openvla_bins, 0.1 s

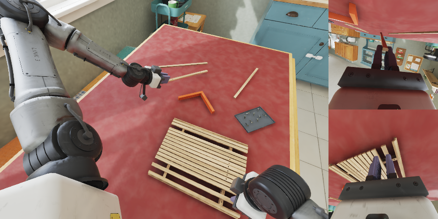R 221 259 415, 1 59 80, -59 65 -47, 16. L 5 -148 672, 73 -8 68, -54 -68 50, 11. Base. Head 69 54. Camera 553, 0 -59 -81

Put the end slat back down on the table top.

128 128 128 128 128 128 42 128 131 132 128 128 128 0 128 128 128 128 128
